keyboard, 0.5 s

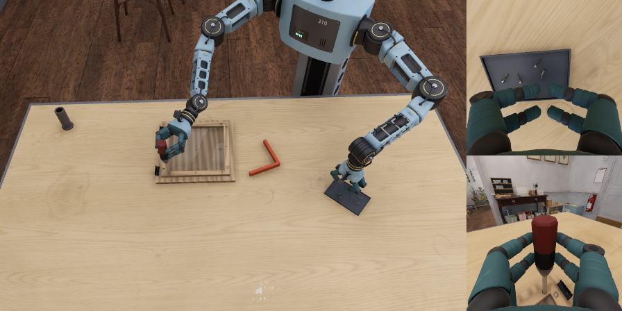R -235 1065 790, -48 16 -86, -87 -1 49, 25, tips 19 -20 131, 19 21 130, -19 21 130, -19 -20 130. L 428 1197 731, 0 100 1, -71 -1 70, 8, tips 19 12 109, 19 -12 109, -19 -12 109, -19 12 109. Base. Camera 1995, 1 81 59, 100 -1 0

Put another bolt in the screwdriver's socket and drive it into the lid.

R> d1 f1 x15 L> x1
